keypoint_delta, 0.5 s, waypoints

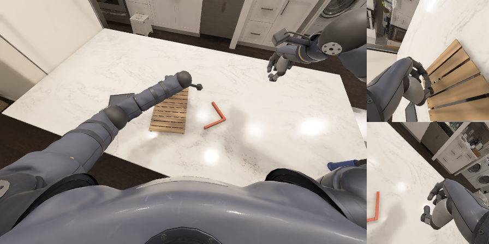R 318 323 365, 0 100 0, 19 0 98, 6, tips 18 32 106, 18 63 108, 6 43 74, -10 40 66, -21 39 60. L -80 554 494, -44 90 -3, 7 0 -100, 0, tips 19 -41 106, 19 -53 107, 7 -45 63, -10 -43 56, -22 -42 51. Base. Camera 597, 0 89 47, 100 0 0

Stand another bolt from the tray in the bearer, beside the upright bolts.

R500500500499500495501500504i500500500m500500500r500499500l500500500 L543525493483492517490492517t500495497i501504498m500500501r499500500l500500500 B500500500
